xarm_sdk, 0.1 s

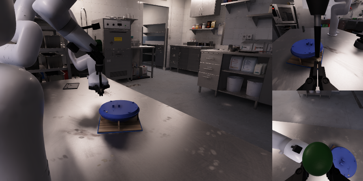R 373 125 269, 71 10 -70, 14 -99 0, 33. L 392 152 93, -25 -94 -23, -97 26 0, 2. Camera 101 -587 343, 54 79 -30, 83 -56 1
right.set_servo_cartesian([372.7, 125.2, 268.6, -179.7, -45.6, 7.9])
right.set_gripper_position(317)
left.set_servo_cartesian([392.4, 152.5, 93.2, 179.8, -76.5, -104.7])
left.set_gripper_position(17)

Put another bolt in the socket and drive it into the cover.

right.set_servo_cartesian([372.6, 126.2, 263.5, -179.6, -45.8, 7.9])
right.set_gripper_position(0)
left.set_servo_cartesian([392.5, 152.4, 93.3, 179.8, -76.5, -104.7])
left.set_gripper_position(0)
